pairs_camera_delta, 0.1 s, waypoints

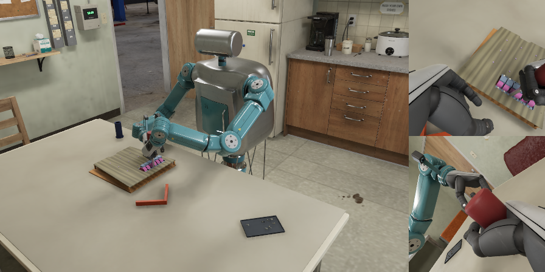R -188 37 1641, 94 15 -30, -33 47 -82, 0, tips 34 65 102, 20 39 66, 6 39 65. L -205 76 1536, 29 31 90, 84 -54 -8, 14, tips 15 -26 124, 15 -68 125, 7 -44 74. Base. Camera 899, -3 -90 -43

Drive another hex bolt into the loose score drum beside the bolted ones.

R: position x=+0 y=+0 z=+1 rotation rx=+0.0 ry=+0.1 rz=-0.3 thumb thumb_x=-1 thumb_y=+2 thumb_z=-1 index index_x=+1 index_y=+8 index_z=-9 middle middle_x=+0 middle_y=+8 middle_z=-8 | L: position x=+0 y=+0 z=+0 rotation rx=+0.1 ry=-0.1 rz=+0.1 grip=-1 thumb thumb_x=+0 thumb_y=+0 thumb_z=+0 index index_x=+0 index_y=+1 index_z=+0 middle middle_x=+0 middle_y=+0 middle_z=+0 | base forward=+0 left=+0 turn_left=+0.0
